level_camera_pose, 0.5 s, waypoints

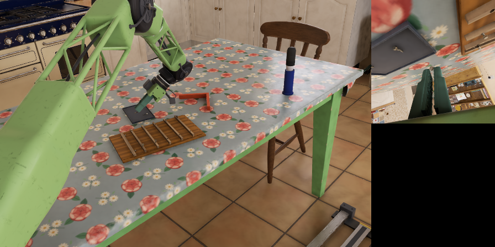R -240 586 1141, -73 64 -25, 24 -10 -97, 6. Base. Camera 633, -4 50 87, 100 7 0
R440647535427564475524490403006 B500500500

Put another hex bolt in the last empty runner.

R444645531453587486520495402000
